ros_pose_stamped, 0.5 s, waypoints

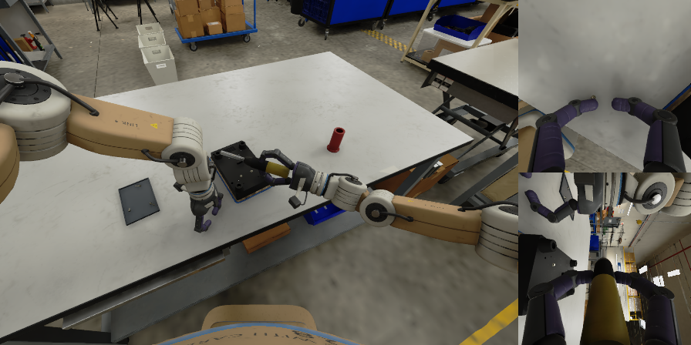R 479 2 156, 39 92 3, -1 -3 100, 23, tips 0 -21 130, 0 18 131. L 394 139 4, 0 0 -100, 93 -37 0, 17, tips 0 17 130, 0 -17 131. Base. Head 0 50. Camera 102 -1 572, 64 0 -77, 0 -100 0
right_pose: {position: {x: 0.4787, y: 0.0018, z: 0.1565}, orientation: {x: 0.138, y: 0.682, z: 0.704, w: 0.141}}
right_gripper: {position: 0.0231}
right_thumb: {thumb_x: 0.0000, thumb_y: -0.0214, thumb_z: 0.1296}
right_index: {index_x: 0.0000, index_y: 0.0182, index_z: 0.1305}
left_pose: {position: {x: 0.3939, y: 0.1390, z: 0.0044}, orientation: {x: 0.829, y: 0.560, z: 0.002, w: 0.001}}
left_gripper: {position: 0.0174}
left_thumb: {thumb_x: 0.0000, thumb_y: 0.0175, thumb_z: 0.1298}
left_index: {index_x: 0.0000, index_y: -0.0165, index_z: 0.1307}
base: {forward: 0.0000, left: 0.0000, turn_left: 0.000}
head: {pan: 0.001, tilt: 0.873}

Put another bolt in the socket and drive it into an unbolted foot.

right_pose: {position: {x: 0.4786, y: 0.0018, z: 0.1569}, orientation: {x: 0.137, y: 0.682, z: 0.704, w: 0.141}}
right_gripper: {position: 0.0089}
right_thumb: {thumb_x: 0.0000, thumb_y: -0.0017, thumb_z: 0.1158}
right_index: {index_x: 0.0000, index_y: -0.0097, index_z: 0.1125}
left_pose: {position: {x: 0.3966, y: 0.1451, z: 0.0106}, orientation: {x: 0.827, y: 0.562, z: -0.002, w: 0.001}}
left_gripper: {position: 0.0169}
left_thumb: {thumb_x: 0.0000, thumb_y: 0.0173, thumb_z: 0.1307}
left_index: {index_x: 0.0000, index_y: -0.0168, index_z: 0.1309}
base: {forward: 0.0000, left: -0.0003, turn_left: -0.001}
